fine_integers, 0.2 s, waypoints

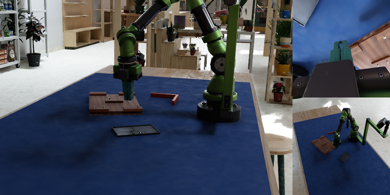R 329 153 94, -3 -14 -99, 99 -15 -1, 6. Camera -34 1545 434, 20 -95 -23, -98 -21 2
32866,15280,9422,23121,19882,-1680,612

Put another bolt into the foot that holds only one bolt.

33785,10660,9126,25178,19801,1378,0
